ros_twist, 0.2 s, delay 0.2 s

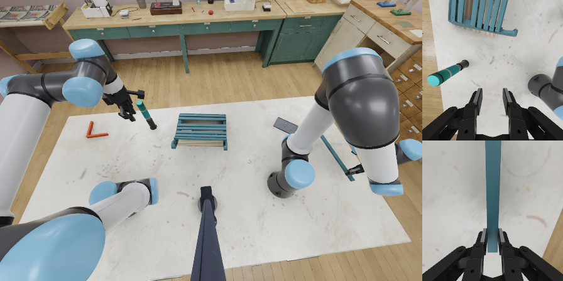R 64 -783 76, -1 -1 -100, 10 -99 1, 18. L 379 300 330, 0 0 -100, -100 -10 0, 36. Camera -94 -7 847, 49 -6 -87, -11 -99 0

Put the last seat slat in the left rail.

right_twist: {linear: {x: 0.174, y: 0.132, z: 0.055}, angular: {x: 0.00, y: -0.01, z: -0.39}}
right_gripper: {position: 0.000}
left_twist: {linear: {x: 0.000, y: 0.000, z: 0.000}, angular: {x: 0.00, y: 0.00, z: 0.00}}
left_gripper: {position: 0.036}
